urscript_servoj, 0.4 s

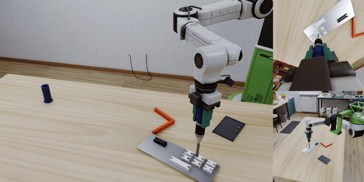R joints 26 84 -92 93 85 -86 80, 898 150 210, 0 5 -100, -22 -98 -5, 33. Torso joints 447. Base. Camera 1478 479 721, -56 -64 -53, -75 66 0
servoj([0.4492, 1.4717, -1.6092, 1.6283, 1.4869, -1.4932, 1.3997])
rq_move(166)
set_torso([0.447])
set_base([0.000, 0.000, 0.0000])

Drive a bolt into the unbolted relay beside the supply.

servoj([0.4015, 1.4581, -1.6349, 1.5666, 1.4578, -1.4943, 1.3662])
rq_move(215)
set_base([0.000, 0.000, 0.0001])
